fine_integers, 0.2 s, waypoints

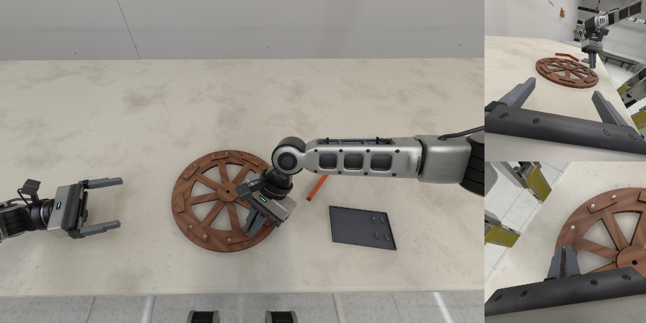R 296 -19 43, -37 34 -87, 68 73 0, 6. L 355 308 65, 27 -96 -11, -96 -27 0, 109. Base. Head 0 53. Camera 114 0 547, 60 0 -80, 0 -100 0
29619,-1941,4264,-9738,-24535,-2555,607,35455,30850,6510,15005,-11291,13465,10887,0,0,0,14,9252

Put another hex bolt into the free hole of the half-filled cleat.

29520,-2028,4071,-9736,-24533,-2552,0,35456,30852,6511,15006,-11292,13465,10887,-12,0,-2,1,9252
